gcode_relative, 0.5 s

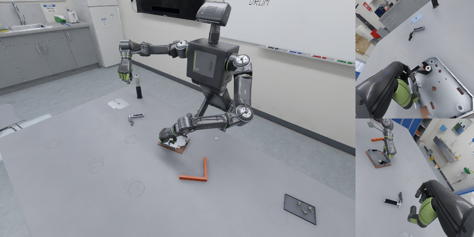R 465 -300 244, 0 1 -100, 76 65 0, 14, tips 17 27 106, 17 67 107, 6 43 74, -10 40 66, -21 39 59. L 527 90 27, -4 -1 -100, -26 96 0, 3, tips 18 -33 106, 19 -59 109, 7 -45 63, -10 -43 56, -22 -42 51. Base. Camera 978 539 714, -59 -50 -63, -66 75 2

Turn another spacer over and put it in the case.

T1 G91 G1 X0.0 Y0.0 Z0.0 A0.0 B0.0 C0.0 S13.7
T2 G91 G1 X0.1 Y1.4 Z3.5 A-5.2 B-0.8 C0.0 S0.0
